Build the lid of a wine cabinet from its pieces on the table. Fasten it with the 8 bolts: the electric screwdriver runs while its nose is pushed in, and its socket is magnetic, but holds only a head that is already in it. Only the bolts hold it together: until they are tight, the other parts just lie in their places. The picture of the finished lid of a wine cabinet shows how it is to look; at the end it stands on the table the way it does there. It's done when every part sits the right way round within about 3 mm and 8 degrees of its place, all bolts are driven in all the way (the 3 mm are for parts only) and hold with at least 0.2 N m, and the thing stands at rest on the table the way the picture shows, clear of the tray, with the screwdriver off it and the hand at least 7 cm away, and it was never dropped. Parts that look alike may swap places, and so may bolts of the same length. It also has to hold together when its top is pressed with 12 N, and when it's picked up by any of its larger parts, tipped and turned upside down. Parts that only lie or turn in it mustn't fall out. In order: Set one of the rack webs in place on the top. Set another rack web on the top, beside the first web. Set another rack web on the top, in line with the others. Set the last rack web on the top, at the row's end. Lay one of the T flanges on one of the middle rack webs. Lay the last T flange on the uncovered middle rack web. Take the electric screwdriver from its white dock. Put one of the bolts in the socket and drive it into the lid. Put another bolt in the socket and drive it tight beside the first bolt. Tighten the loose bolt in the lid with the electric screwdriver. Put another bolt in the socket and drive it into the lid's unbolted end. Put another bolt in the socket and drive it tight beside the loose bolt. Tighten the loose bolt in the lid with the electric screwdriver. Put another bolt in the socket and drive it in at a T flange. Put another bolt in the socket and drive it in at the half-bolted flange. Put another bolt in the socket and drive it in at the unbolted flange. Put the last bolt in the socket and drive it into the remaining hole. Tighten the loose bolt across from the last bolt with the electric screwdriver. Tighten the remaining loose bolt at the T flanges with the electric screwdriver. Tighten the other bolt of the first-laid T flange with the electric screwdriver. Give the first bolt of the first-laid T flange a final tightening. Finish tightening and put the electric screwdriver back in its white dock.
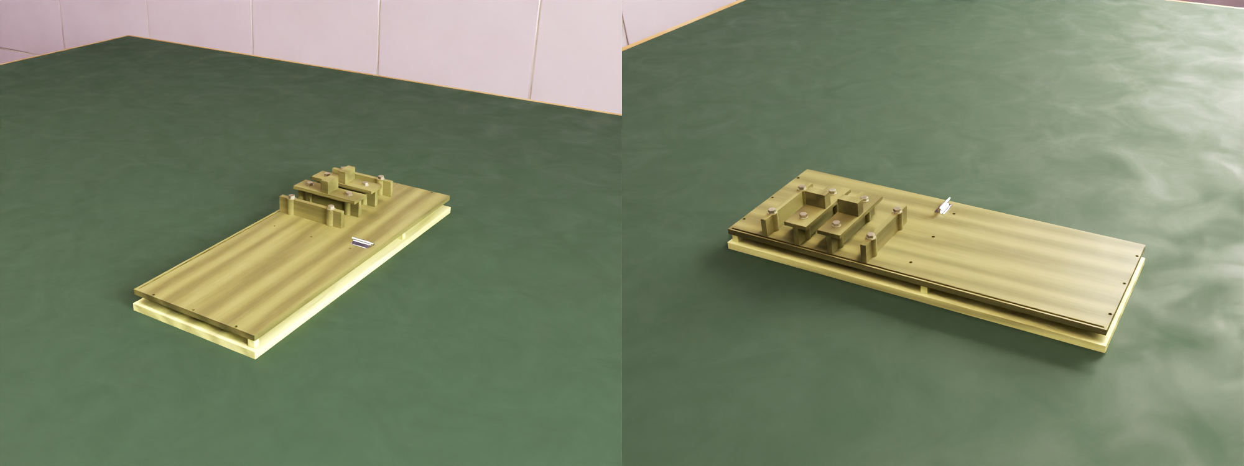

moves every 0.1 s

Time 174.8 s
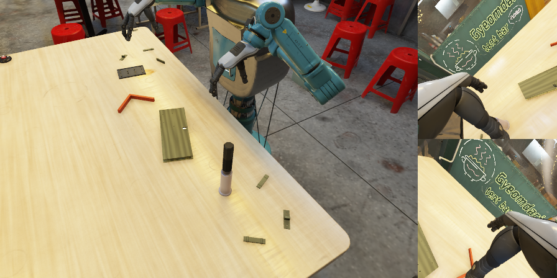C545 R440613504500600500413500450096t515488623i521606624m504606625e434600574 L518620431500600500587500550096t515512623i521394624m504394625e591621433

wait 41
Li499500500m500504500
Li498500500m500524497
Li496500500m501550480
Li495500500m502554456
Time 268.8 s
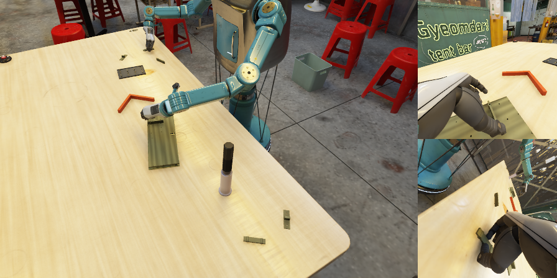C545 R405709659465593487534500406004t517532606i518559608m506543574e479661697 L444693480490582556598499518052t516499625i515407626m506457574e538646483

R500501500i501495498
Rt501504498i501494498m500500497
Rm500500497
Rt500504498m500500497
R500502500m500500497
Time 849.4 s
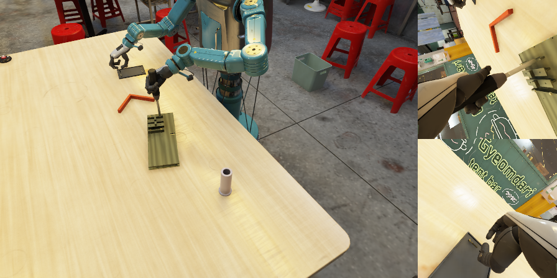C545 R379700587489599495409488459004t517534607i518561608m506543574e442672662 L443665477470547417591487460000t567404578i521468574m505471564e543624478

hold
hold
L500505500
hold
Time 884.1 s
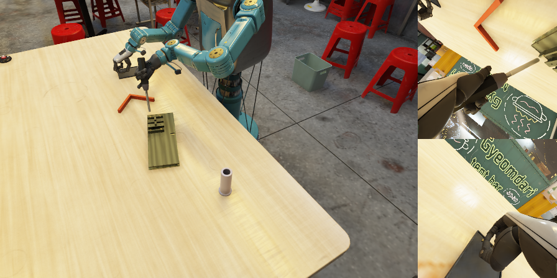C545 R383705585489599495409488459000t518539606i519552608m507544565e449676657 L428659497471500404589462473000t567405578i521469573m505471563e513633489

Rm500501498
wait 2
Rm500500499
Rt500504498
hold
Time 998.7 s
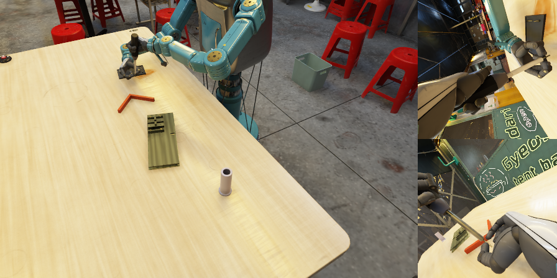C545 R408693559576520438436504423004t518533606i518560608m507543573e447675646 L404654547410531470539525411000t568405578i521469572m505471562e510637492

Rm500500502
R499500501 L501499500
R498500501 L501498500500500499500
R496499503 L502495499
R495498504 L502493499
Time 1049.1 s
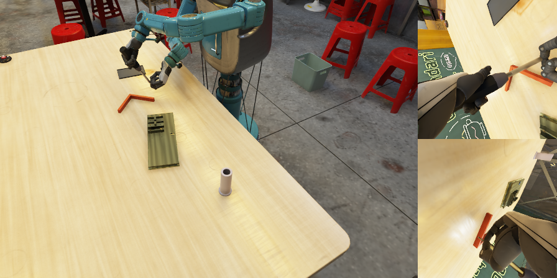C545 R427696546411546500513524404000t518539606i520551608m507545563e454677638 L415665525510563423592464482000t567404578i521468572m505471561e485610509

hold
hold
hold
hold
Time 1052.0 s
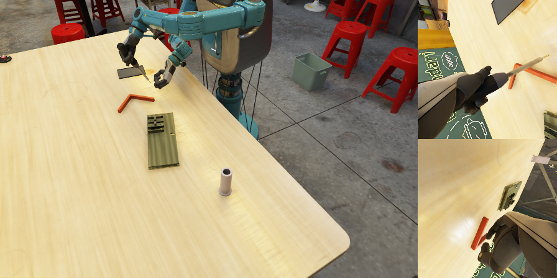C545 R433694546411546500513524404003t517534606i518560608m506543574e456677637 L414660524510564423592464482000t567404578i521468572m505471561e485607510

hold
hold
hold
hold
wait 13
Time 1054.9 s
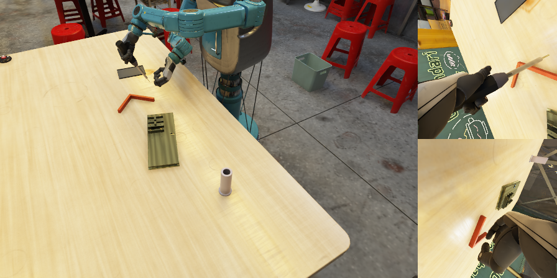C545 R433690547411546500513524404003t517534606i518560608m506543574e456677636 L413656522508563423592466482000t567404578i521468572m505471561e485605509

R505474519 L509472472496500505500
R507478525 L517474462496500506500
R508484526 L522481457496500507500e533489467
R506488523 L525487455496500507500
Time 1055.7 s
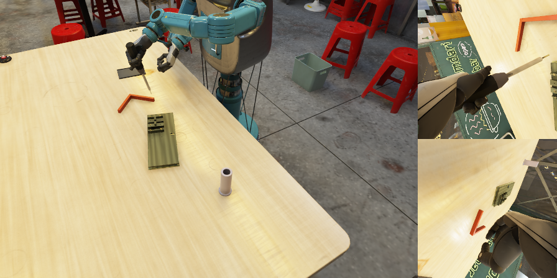C545 R436680560411546500513524404003t517534606i518560608m506543574e454678644 L431644487497553415597482485000t567404578i521468572m505471561e512600486

L528498455496500506500
L528500456496500506500
L529506457496500506500
L526509461496500506500
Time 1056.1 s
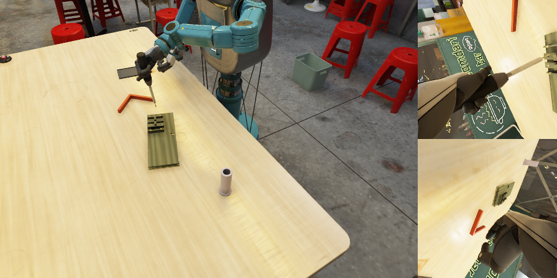C545 R436680560411546500513524404003t517534606i518560608m506543574e453678644 L443644469493547412599490486000t567404578i521468572m505471561e532603478

L523512469497499506500
L518517481497500505500
L512519490497500504500
L506518497
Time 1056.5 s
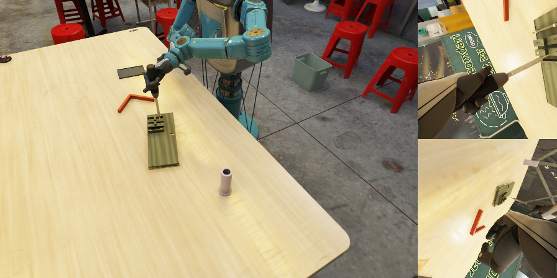C545 R436680560411546500513524404003t517534606i518560608m506543574e453678644 L449651461490542410599496487000t567405578i521468572m505471561e543609476

L501514500e499503500
L500508501
hold
hold
hold
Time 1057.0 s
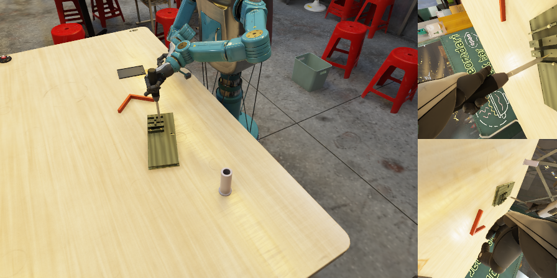C545 R436680560411546500513524404003t517534606i518560608m506543574e454678644 L449655461490542410599496487000t567405578i521468572m505471561e543610476

hold
L500499500
hold
hold
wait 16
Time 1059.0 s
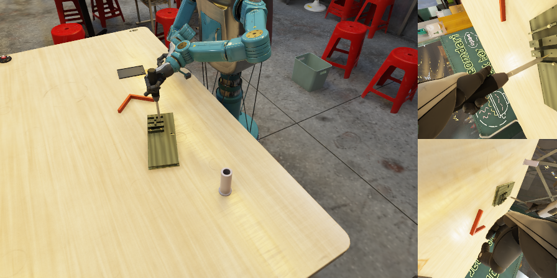C545 R436680560411546500513524404003t517534606i518560608m506543574e454678644 L449655461490542410599496487000t567405578i521468572m505471561e543610476

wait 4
L500501500
L500502500
L500503501
L501504501
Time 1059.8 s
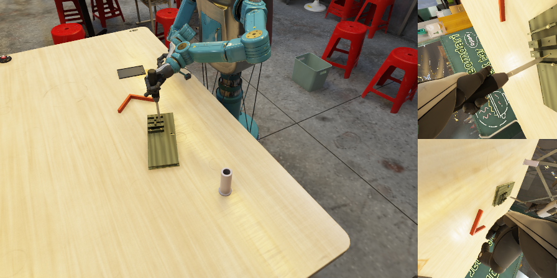C545 R436680560411546500513524404003t517534606i518560608m506543574e454678644 L449656461490542410599496487000t567404578i521468572m505471561e543611476

L501503501
L500502500
L500501500
L500501500
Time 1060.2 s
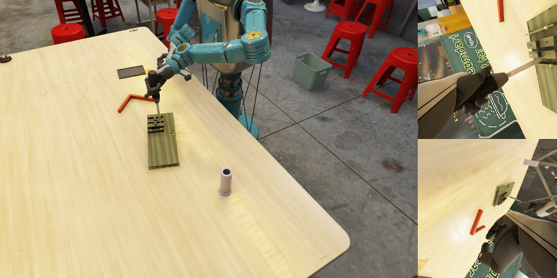C545 R436680560411546500513524404003t517534606i518560608m506543574e454678644 L449657461490542410599496487000t567405578i521468572m505471561e542611476

hold
L500500500
hold
hold
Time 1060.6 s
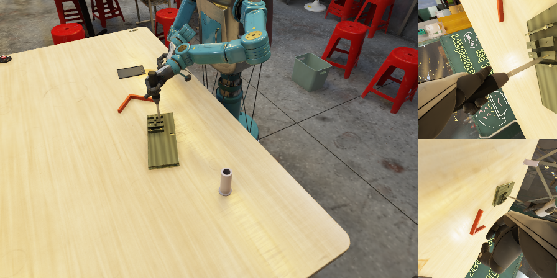C545 R436680560411546500513524404003t517534606i518560608m506543574e454678644 L449657461490542410599496487000t567404578i521468572m505471561e542612477

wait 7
L500499501
L500499502
L500500502
hold
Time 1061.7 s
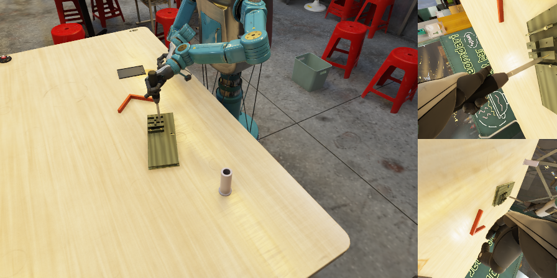C545 R436680560411546500513524404003t517534606i518560608m506543574e454678644 L449657461490542410599496487000t567404578i521468572m505471561e542612477

L500501501
L500502501
hold
L500500500
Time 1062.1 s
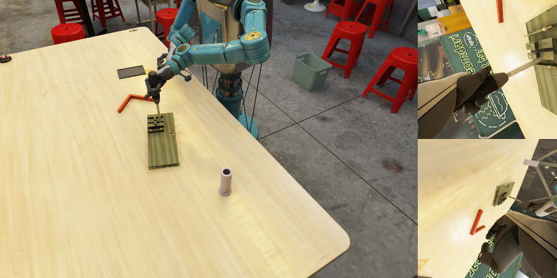C545 R436680560411546500513524404003t517534606i518560608m506543574e454678644 L449658462490542410599496487000t567405578i521468572m505471561e542612477

hold
hold
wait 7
L500501500
L500504500
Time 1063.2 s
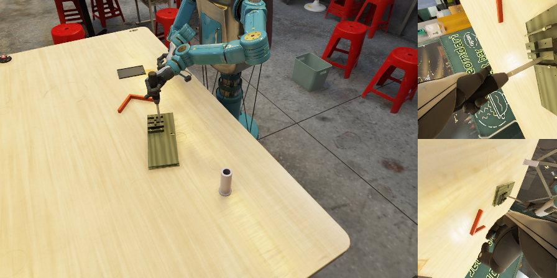C545 R436680560411546500513524404003t517534606i518560608m506543574e454678644 L449658461490542410599496487000t567405578i521468572m505471561e542612477

L500506501
L500505500
L500503500
L501502501
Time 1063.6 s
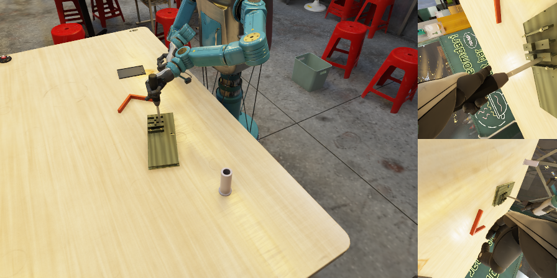C545 R436680560411546500513524404003t517534606i518560608m506543574e454678644 L449661461490542410599496487000t567405578i521468572m505471561e542613477

L501502501
hold
L500501500
L500501501
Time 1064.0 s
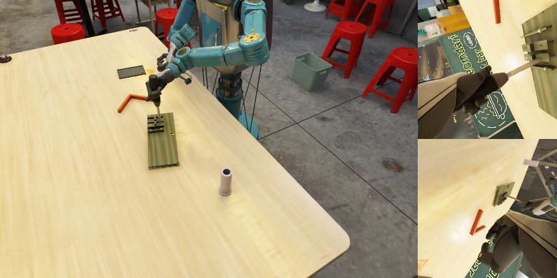C545 R436680560411546500513524404003t517534606i518560608m506543574e454678644 L449661462490542410599496487000t567404578i521468572m505471561e542613477

hold
L500501501
hold
hold
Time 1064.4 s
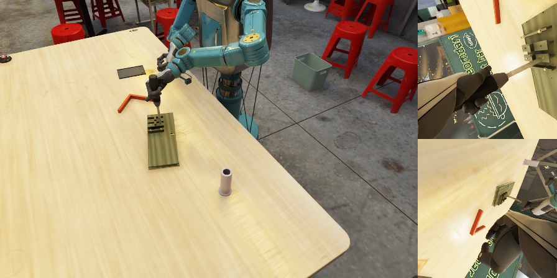C545 R436680560411546500513524404003t517534606i518560608m506543574e454678644 L449661462490542410599496487000t567405578i521468572m505471560e541614477

hold
hold
hold
hold
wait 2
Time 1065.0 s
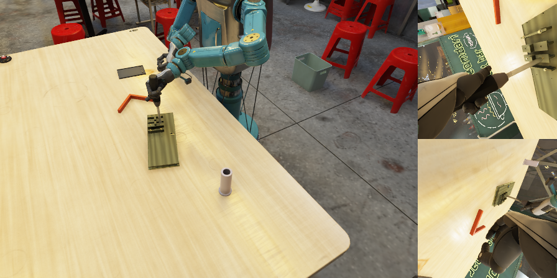C545 R436680560411546500513524404003t517534606i518560608m506543574e454678644 L449662462490543410599496487000t567405578i521468572m505471560e541614477

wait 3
L500502499
L500503499
L500505499
L500505499
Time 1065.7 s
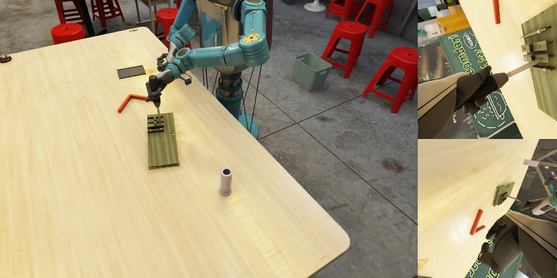C545 R436680560411546500513524404003t517534606i518560608m506543574e454678644 L449662461490543410599496487000t567405578i521468572m505471560e541614477

L500505499
L500505499
L500505499
hold
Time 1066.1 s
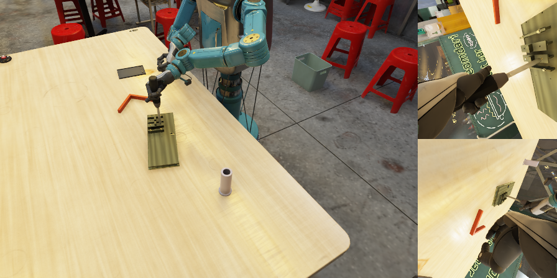C545 R436680560411546500513524404003t517534606i518560608m506543574e454678644 L449663461490543410599496487000t567404578i521469572m505471560e541614477

hold
L501505499
hold
hold
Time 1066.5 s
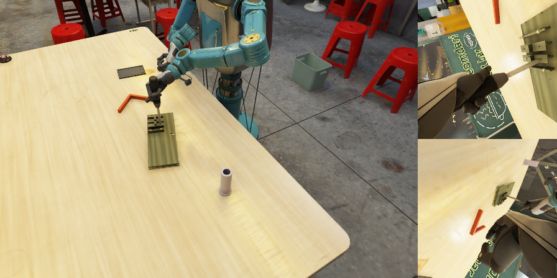C545 R436680560411546500513524404003t517534606i518560608m506543574e454678644 L449663461490543411599496487000t567404578i521469572m505471560e542614477

hold
hold
hold
hold
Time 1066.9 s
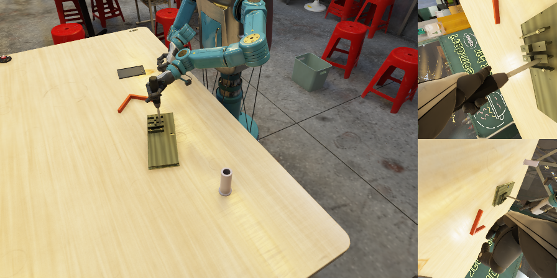C545 R436680560411546500513524404003t517534606i518560608m506543574e454678644 L449663461490544411599496487000t567404578i521469572m505471560e542614477

L500505500
hold
hold
hold
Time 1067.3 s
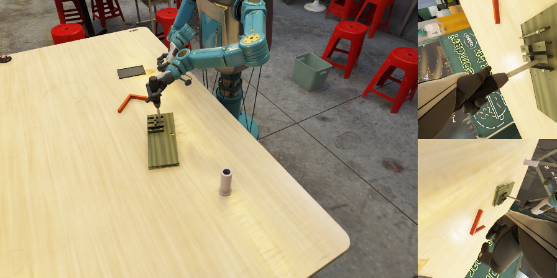C545 R436680560411546500513524404003t517534606i518560608m506543574e454678644 L449663461490543411599496487000t567404578i521469572m505471560e542614477

hold
hold
hold
hold
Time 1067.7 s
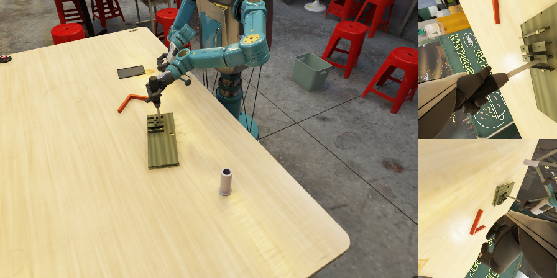C545 R436680560411546500513524404003t517534606i518560608m506543574e454678644 L449663461490543410599496487000t567404578i521469572m505471560e542614477

hold
hold
hold
hold
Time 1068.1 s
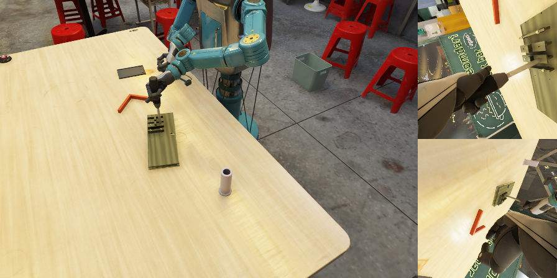C545 R436680560411546500513524404003t517534606i518560608m506543574e454678644 L449663461490543410599496487000t567404578i521469572m505471560e541614477

hold
hold
hold
hold
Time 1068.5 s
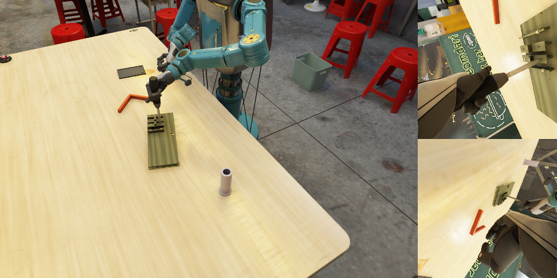C545 R436680560411546500513524404003t517534606i518560608m506543574e454678644 L449663461490543410599496487000t567404578i521469572m505471560e541614477

hold
hold
hold
hold
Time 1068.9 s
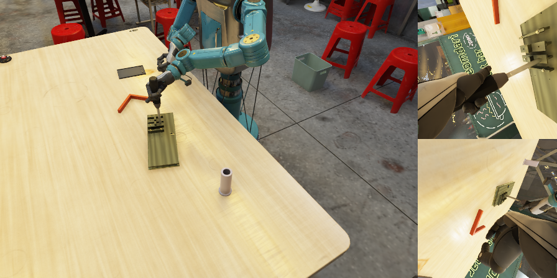C545 R436680560411546500513524404003t517534606i518560608m506543574e454678644 L449663461490543410599496487000t567404578i521469572m505471560e541614477

hold
hold
hold
hold
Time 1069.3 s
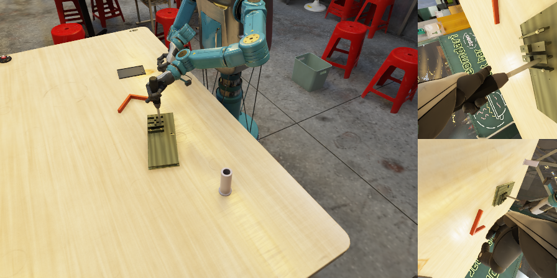C545 R436680560411546500513524404003t517534606i518560608m506543574e454678644 L449663461490543410599496487000t567404578i521469572m505471560e541614477

L500504499
L500505500
hold
hold
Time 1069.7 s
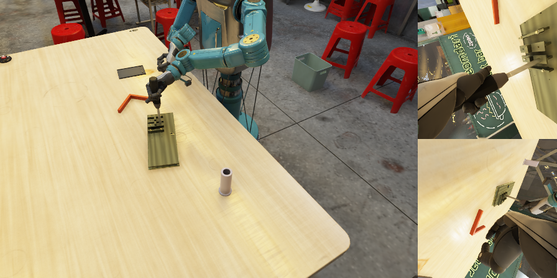C545 R436680560411546500513524404003t517534606i518560608m506543574e454678644 L449664461490543410599496487000t567404578i521469572m505471560e541615477

hold
hold
hold
L500504500
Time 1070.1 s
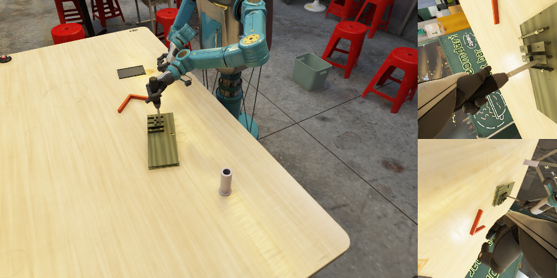C545 R436680560411546500513524404003t517534606i518560608m506543574e454678644 L449664461490543410599496487000t567404578i521469572m505471560e541615477

hold
hold
L500505500
hold
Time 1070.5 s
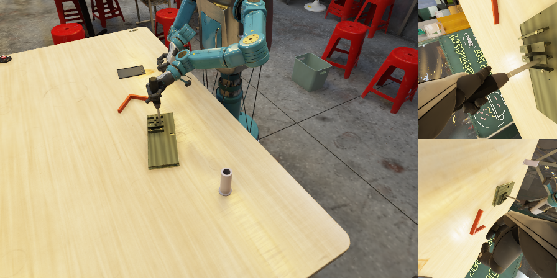C545 R436680560411546500513524404003t517534606i518560608m506543574e454678644 L449664461490543410599496487000t567404578i521469572m505471560e541615477

hold
hold
hold
hold
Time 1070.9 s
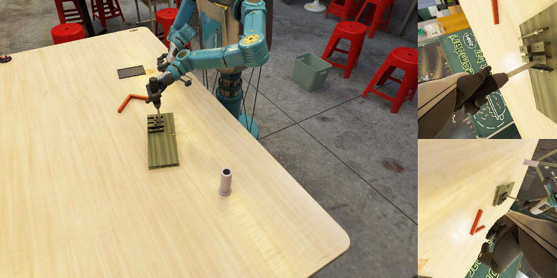C545 R436680560411546500513524404003t517534606i518560608m506543574e454678644 L449664461490543410599496487000t567404578i521469572m505471560e541615477

hold
hold
L501504500
hold
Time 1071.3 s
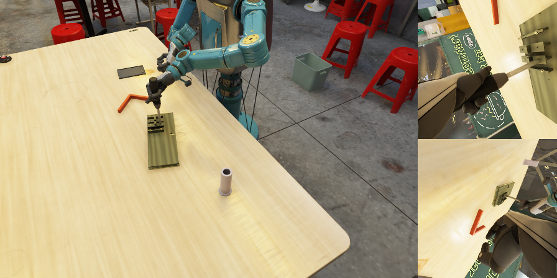C545 R436680560411546500513524404003t517534606i518560608m506543574e454678644 L449664461490543410599496487000t567404578i521469572m505471560e541615477

hold
hold
hold
L500504499
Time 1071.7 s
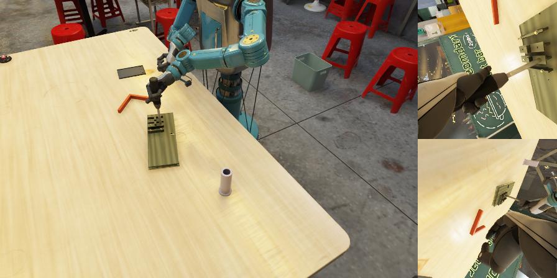C545 R436680560411546500513524404003t517534606i518560608m506543574e454678644 L449664461490543410599496487000t567404578i521469572m505471560e541615477

hold
L500504500
hold
L500504500
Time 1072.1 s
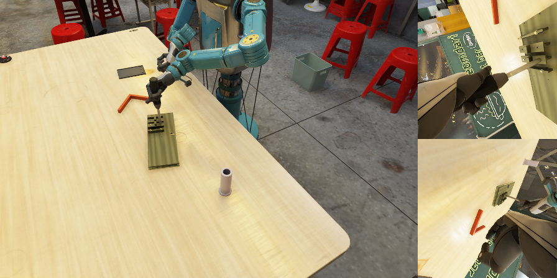C545 R436680560411546500513524404003t517534606i518560608m506543574e454678644 L449664461490543410599496487000t567404578i521469571m505471560e541615477

hold
L500505500
hold
hold
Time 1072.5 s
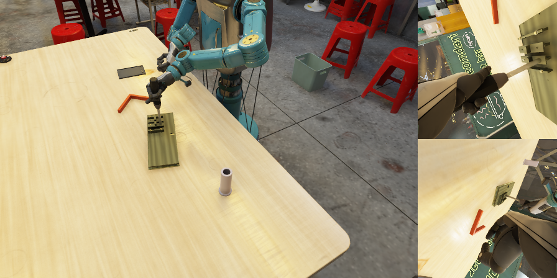C545 R436680560411546500513524404003t517534606i518560608m506543574e454678644 L449665461491543410599496488000t566404578i521469571m505471559e541615477

hold
hold
hold
hold
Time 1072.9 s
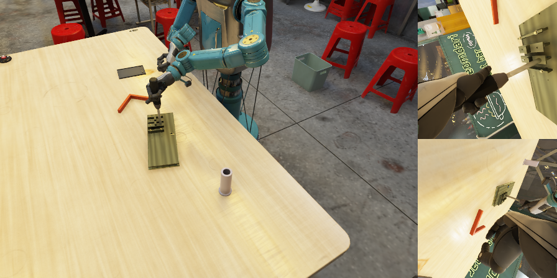C545 R436680560411546500513524404003t517534606i518560608m506543574e454678644 L449665461490543410599496487000t567405579i521469571m505471560e541615477

hold
hold
hold
hold
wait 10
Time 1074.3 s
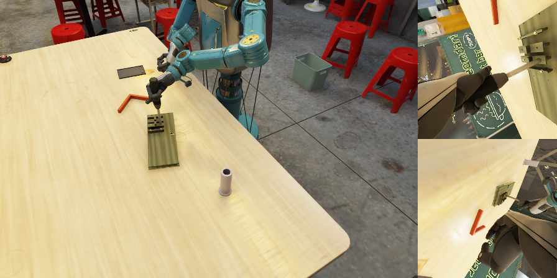C545 R436680560411546500513524404003t517534606i518560608m506543574e454678644 L449665461490543410599496487000t567405579i521469571m505471560e541615477

L500502500
L500499501
L500497501
L500497502
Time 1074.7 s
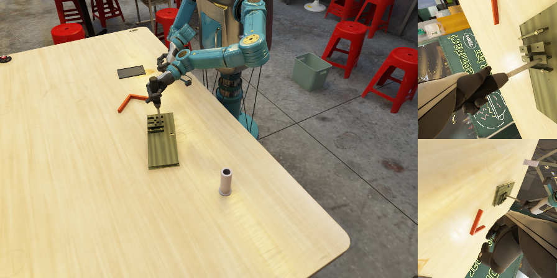C545 R436680560411546500513524404003t517534606i518560608m506543574e453678644 L449664461490543410599496487000t567405579i521469572m505471560e541615477

L499497508495500499500e492498501
L497497517488500498500
L496497523483500497500
L495497525482500497500
